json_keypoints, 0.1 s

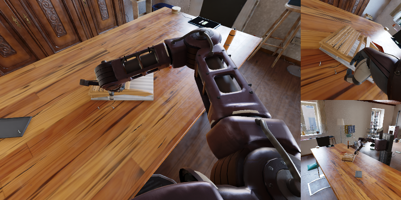R 508 -32 93, -3 20 -98, 90 -42 -11, 6, tips 14 25 90, 15 50 90, 5 37 62, -8 34 55, -18 33 50. Base. Head -24 53. Camera 119 -32 531, 55 -24 -80, -41 -91 0
{"arm": {"points": [511.4, -55.7, 210.7, 496.5, -26.3, 94.6, 519.6, -37.2, 91.7], "thumb": [14.3, 24.9, 89.8], "index": [15.5, 49.6, 90.3], "middle": [5.3, 36.9, 61.7], "ring": [-8.3, 33.8, 55.2], "little": [-17.7, 33.0, 49.5]}, "base": [0.0, 0.0, 0.000], "head": [-0.419, 0.926]}

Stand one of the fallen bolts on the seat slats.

{"arm": {"points": [500.2, -49.5, 197.9, 496.6, -20.5, 81.1, 513.0, -31.8, 79.5], "thumb": [16.3, 42.1, 81.2], "index": [19.1, 33.8, 80.1], "middle": [5.3, 36.9, 59.2], "ring": [-8.3, 33.8, 52.6], "little": [-17.7, 33.0, 47.6]}}
